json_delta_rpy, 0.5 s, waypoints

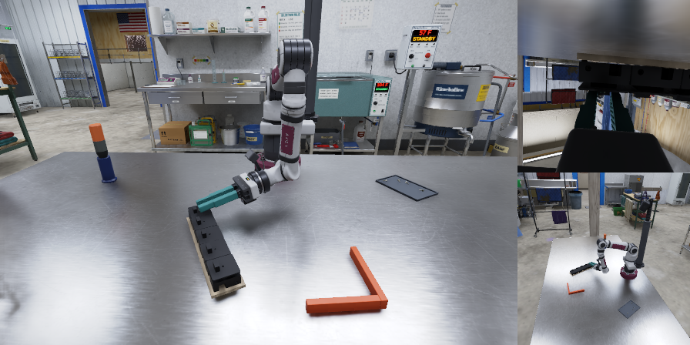R 353 -184 810, 45 -87 -21, 89 46 0, 15. Camera 896 -5 1137, -91 -7 -40, -7 100 -1

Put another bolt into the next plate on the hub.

{"arm": {"position": {"x": 9.4, "y": 153.7, "z": 31.2}, "rotation": {"roll": 7.1, "pitch": 17.6, "yaw": 19.6}, "grip": 0.24}}
